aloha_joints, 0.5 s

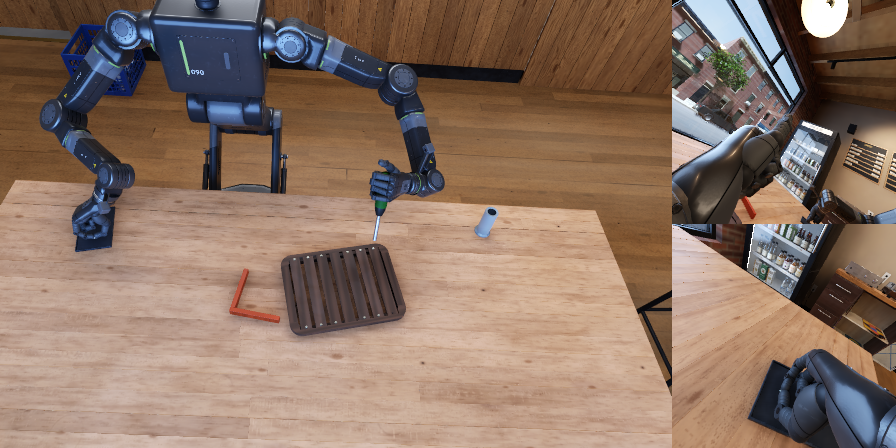R joints 34 42 -52 106 13 -106 126, 453 -309 769, 21 3 -98, 18 -98 0, 0, tips 18 41 105, 19 54 107, 7 45 63, -10 42 56, -21 42 51. L joints 15 73 -36 64 17 93 126, 364 432 995, -13 -99 6, -84 8 -53, 0, tips 65 -95 79, 22 -33 65, 5 -30 62, -11 -27 56, -27 -39 72. Torso joints 282. Base. Camera 1212 330 1881, -61 3 -79, -2 100 6
[0.259, 1.275, -0.637, 1.125, 0.301, 1.621, 2.198, 0.00, 0.065, -0.095, 0.079, 0.022, -0.033, 0.065, 0.005, -0.030, 0.062, -0.011, -0.027, 0.056, -0.027, -0.039, 0.072, 0.599, 0.741, -0.902, 1.855, 0.227, -1.855, 2.193, 0.00, 0.018, 0.041, 0.105, 0.019, 0.054, 0.107, 0.007, 0.045, 0.063, -0.010, 0.042, 0.056, -0.021, 0.042, 0.051, 0.282, 0.000, 0.000, 0.000]

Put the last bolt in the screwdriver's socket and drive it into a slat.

[0.259, 1.277, -0.637, 1.127, 0.298, 1.620, 2.194, 0.00, 0.064, -0.095, 0.079, 0.022, -0.036, 0.061, 0.005, -0.034, 0.057, -0.011, -0.029, 0.053, -0.028, -0.039, 0.070, 0.611, 0.672, -0.886, 1.781, 0.218, -1.946, 2.288, 0.00, 0.018, 0.046, 0.102, 0.020, 0.049, 0.105, 0.007, 0.045, 0.063, -0.011, 0.042, 0.056, -0.021, 0.041, 0.051, 0.282, 0.000, 0.000, 0.000]
